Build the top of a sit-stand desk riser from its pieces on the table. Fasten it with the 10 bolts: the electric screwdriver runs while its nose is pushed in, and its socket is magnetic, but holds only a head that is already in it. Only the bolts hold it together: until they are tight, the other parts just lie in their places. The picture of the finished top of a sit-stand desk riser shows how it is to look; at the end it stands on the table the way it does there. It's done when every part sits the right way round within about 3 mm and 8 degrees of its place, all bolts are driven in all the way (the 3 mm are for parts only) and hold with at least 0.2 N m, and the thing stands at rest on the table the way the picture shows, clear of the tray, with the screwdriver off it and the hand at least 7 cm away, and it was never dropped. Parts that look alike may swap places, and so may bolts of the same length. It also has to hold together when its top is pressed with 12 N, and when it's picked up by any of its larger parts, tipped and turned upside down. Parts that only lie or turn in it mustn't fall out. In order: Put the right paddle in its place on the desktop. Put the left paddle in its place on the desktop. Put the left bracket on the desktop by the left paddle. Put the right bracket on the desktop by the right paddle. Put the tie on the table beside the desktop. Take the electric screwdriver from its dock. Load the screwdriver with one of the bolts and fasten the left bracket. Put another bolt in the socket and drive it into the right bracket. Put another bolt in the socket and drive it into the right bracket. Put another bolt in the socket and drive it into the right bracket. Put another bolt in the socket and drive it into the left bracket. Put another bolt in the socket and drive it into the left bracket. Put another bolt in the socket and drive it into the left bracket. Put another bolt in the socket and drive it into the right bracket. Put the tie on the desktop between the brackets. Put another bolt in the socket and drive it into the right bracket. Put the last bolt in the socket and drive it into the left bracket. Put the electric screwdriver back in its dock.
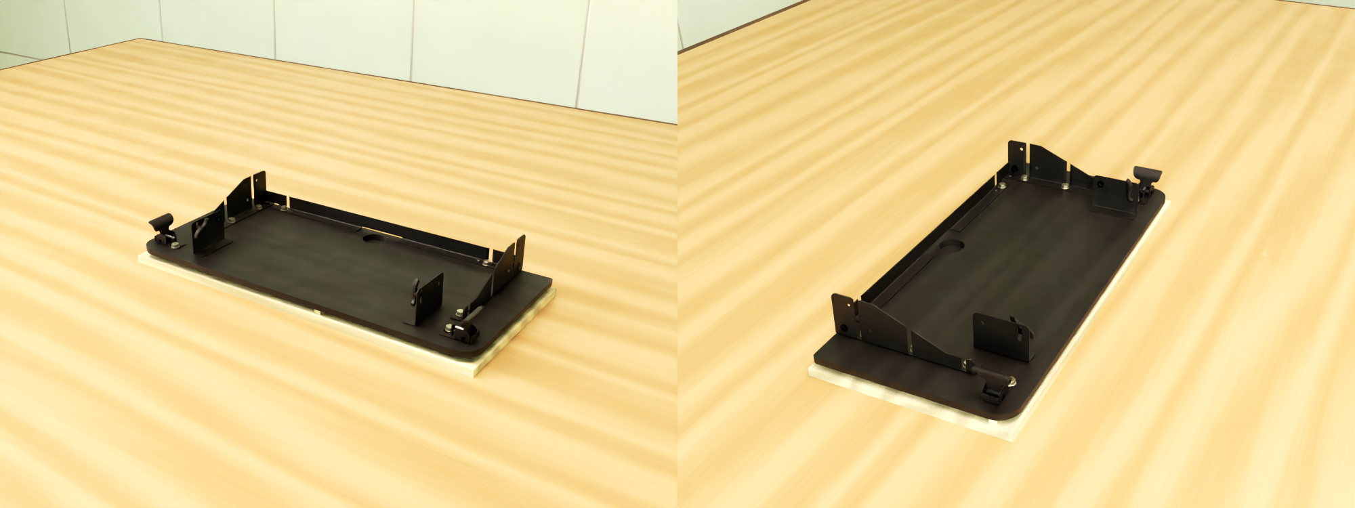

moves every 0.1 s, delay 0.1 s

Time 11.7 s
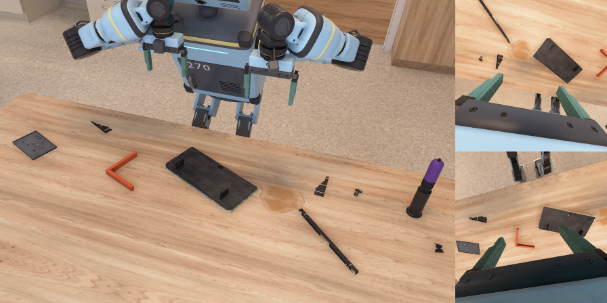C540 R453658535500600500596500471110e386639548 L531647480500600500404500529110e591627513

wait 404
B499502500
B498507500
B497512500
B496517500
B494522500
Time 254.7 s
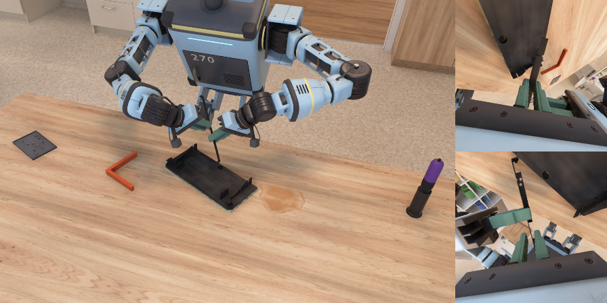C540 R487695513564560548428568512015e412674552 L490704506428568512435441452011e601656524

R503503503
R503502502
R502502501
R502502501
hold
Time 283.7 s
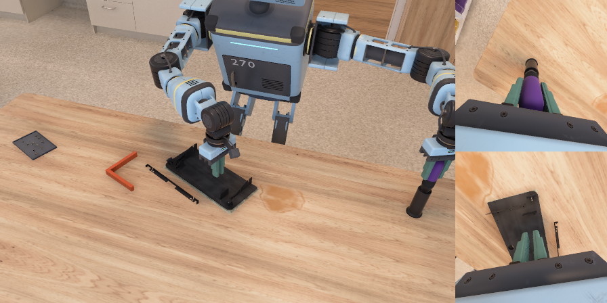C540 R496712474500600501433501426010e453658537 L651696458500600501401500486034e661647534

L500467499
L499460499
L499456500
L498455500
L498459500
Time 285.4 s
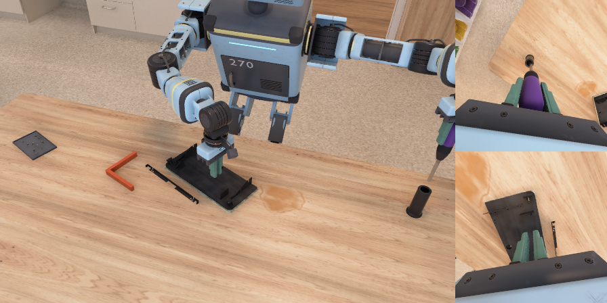C540 R493711472500600500433500426010e450657536 L648663456499600500401500486034e654638527

B534471499
B535470499
B531473500
B526478500
B518484500
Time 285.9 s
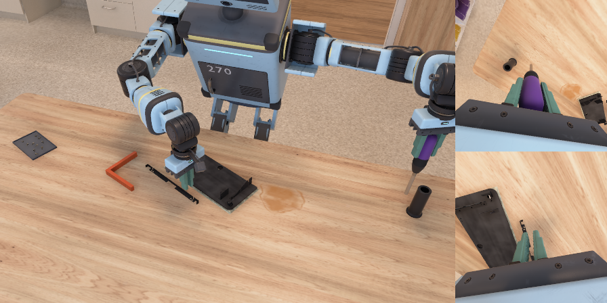C540 R472712459501600501433501426010e431657524 L626663442500600501401500486034e634638515

B509492500
hold
L503499502
hold
hold
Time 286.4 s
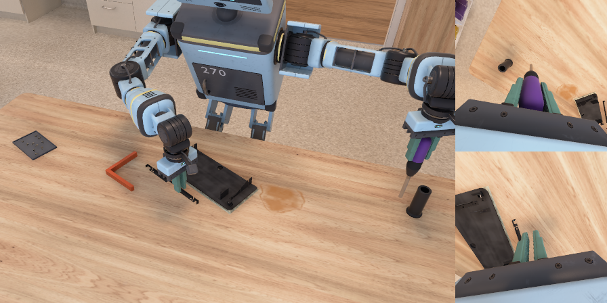C540 R469712457500600501433501426010e425657520 L624663441500600501401500486034e628638511

hold
hold
hold
hold
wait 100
R495501503500504500500 L493499502
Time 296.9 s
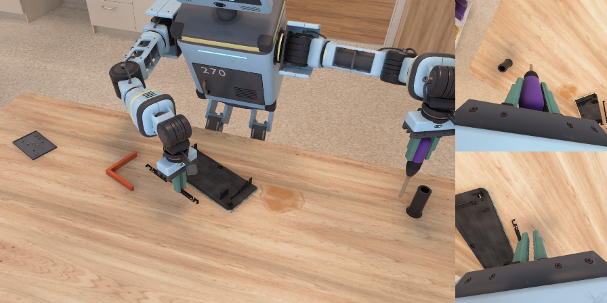C540 R468712457501600501433501426010e425657520 L623663440500600501401500486034e628638511

R487502507500510500500 L484499504500501501500
R476502513500517500500 L471501507501503501500
R468503517500524500500 L460502510501503501500
R463505519500529499500 L454503512501503502500
R461506520500530499500 L453504513501504503500
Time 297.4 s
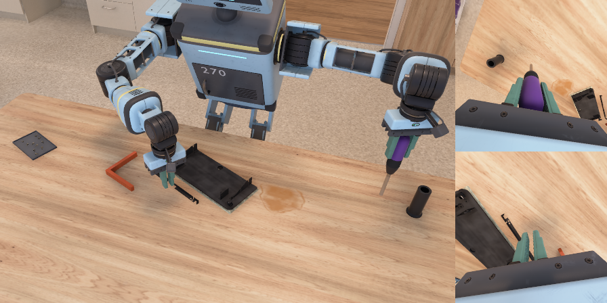C540 R457713463501600500414501450010e414659524 L609665444499600501401499490034e629639511

R461506520500530500500 L453503513501504503500
R461506520500530500500 L453503513501504503500
R460506521500531500500 L452502512501504503500e493496492
R460505520500531500500e469504526 L452502512501504502500
R460505520500530499500 L451503512501504502500e488496489
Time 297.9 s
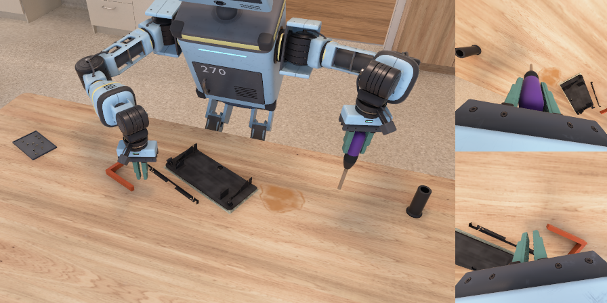C540 R435716474501600499400501506010e393661537 L583666450494600503400494497034e627640509

R461507522501530499500 L453505513502504502500
R462502520500530500500 L453500513501503503500
R463505520500530500500 L454503513501503503500
R463505520500530500500 L455504513501504503500
R462505520500530499500 L454504514500504502500e482496486
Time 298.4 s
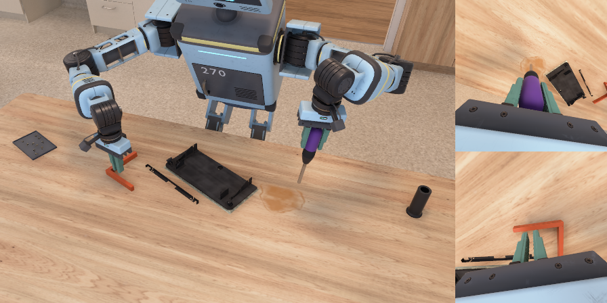C540 R414719485501600498420502560010e378664552 L557669457490599506401490504034e619638502

R461505520500530499500 L452503514500504502500
R461506519500530500500 L452503514501504503500
R461507520501530500500 L452504514501504503500e474497484
R462504519500530499500 L452503513500504503500
R462505520500530499500 L452503513500504502500
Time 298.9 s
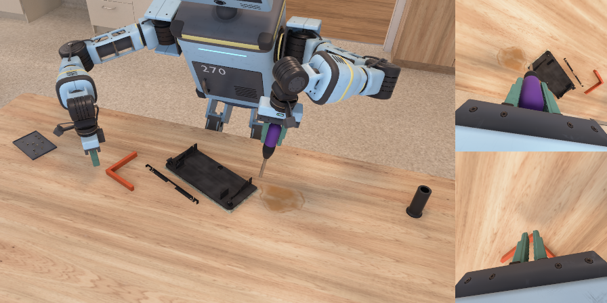C540 R392722495501600498466502594010e369664568 L530672465486599507402486512034e607637493

R462507521500530499500 L453504512501504502500e467497486
R462505520500530500500 L453502511501503503500
R462504520500530500500 L454503511501503503500
R462503519500530499500 L454503512500504503500
R460504519500530499500 L453502513500504503500e464497492
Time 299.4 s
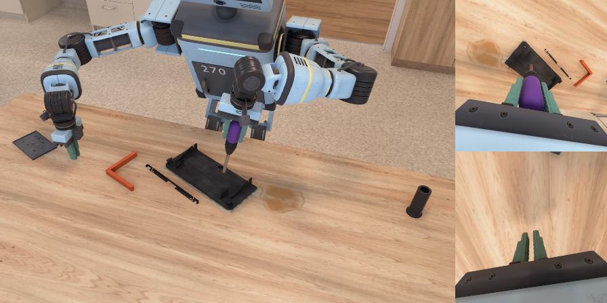C540 R371725506501600497524502597010e364663583 L504674471483598510403481518034e588636485

R460505519500530499500 L454502513500504502500
R461507520500530499500 L454502512500504503500
R461507520500530499500 L455503512500503503500
R461505520500530500500 L456503513500503503500
R461504521500530500500 L463503511500503502500
